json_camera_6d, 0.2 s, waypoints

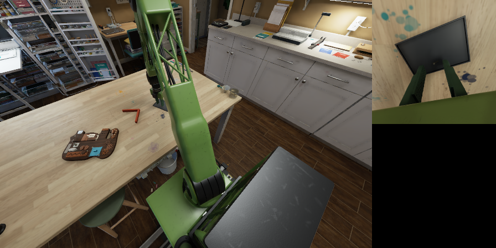R -206 -158 1009, 0 62 78, 84 43 -34, 40. Base. Camera 710, 0 -63 -78
{"arm": {"position": [-0.206, -0.158, 1.009], "rotation": [0.550, -0.652, 0.522, 0.835, 0.430, -0.343], "gripper": 0.040}, "base": [0.000, 0.000, 0.000]}

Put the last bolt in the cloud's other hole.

{"arm": {"position": [-0.206, -0.158, 1.008], "rotation": [0.339, -0.704, 0.624, 0.941, 0.263, -0.214], "gripper": 0.040}, "base": [0.000, 0.000, 0.000]}
